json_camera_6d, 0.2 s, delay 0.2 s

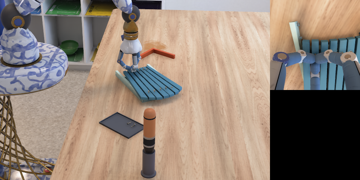R -17 -86 1931, 0 88 48, 99 7 -13, 0, tips 0 -7 133, 7 4 132, -7 5 133. Base. Camera 903, 0 -88 -48
{"arm": {"position": [-0.017, -0.086, 1.931], "rotation": [0.153, -0.473, 0.868, 0.988, 0.074, -0.134], "gripper": 0.000, "thumb": [0.000, -0.007, 0.133], "index": [0.007, 0.004, 0.132], "middle": [-0.007, 0.005, 0.133]}, "base": [0.000, 0.000, 0.000]}

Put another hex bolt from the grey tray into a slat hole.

{"arm": {"position": [-0.016, -0.082, 1.934], "rotation": [0.153, -0.473, 0.868, 0.988, 0.073, -0.134], "gripper": 0.000, "thumb": [0.000, -0.002, 0.129], "index": [0.000, 0.000, 0.127], "middle": [0.001, 0.000, 0.126]}, "base": [0.000, 0.000, 0.000]}
